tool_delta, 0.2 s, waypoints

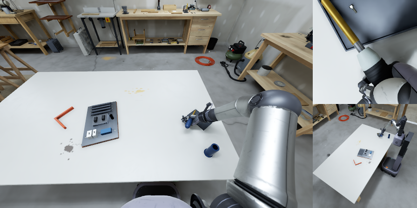R 181 598 400, -83 20 52, 7 96 -26, 0, tips 14 54 99, 18 61 105, 4 33 102, -11 49 102. Base. Head 0 50. Camera 1413, 0 76 65, 100 0 0

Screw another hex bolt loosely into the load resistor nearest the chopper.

R498507500476495498500t503516490i499495499m501494496r500501500 B500500500
